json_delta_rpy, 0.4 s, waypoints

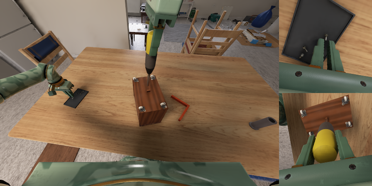R 441 -37 411, -1 9 -100, 99 13 0, 37. L 524 474 32, 0 0 -100, 5 100 0, 8. Base. Head 0 54. Camera 157 0 562, 59 0 -81, 0 -100 0

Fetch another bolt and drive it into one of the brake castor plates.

{"right": {"position": {"x": -0.4, "y": -0.2, "z": 1.5}, "rotation": {"roll": 0.0, "pitch": -0.1, "yaw": 0.0}, "grip": 0.00}, "left": {"position": {"x": -1.1, "y": -1.6, "z": -19.6}, "rotation": {"roll": 0.2, "pitch": 0.1, "yaw": 0.0}}, "base": {"forward": -0.2, "left": 0.0, "turn_left": 0.0}, "head": {"pan": 0.0, "tilt": -0.1}}
